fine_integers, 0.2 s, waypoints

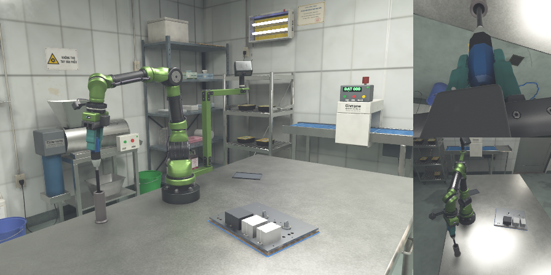R -64 -355 1047, -13 -8 -99, 50 -87 1, 30. Camera 948 -901 1259, -65 74 -18, 75 66 -2
-6370,-35463,104703,29829,8011,-2220,3037

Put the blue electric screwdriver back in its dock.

-6316,-35488,102551,29896,8042,-2208,18
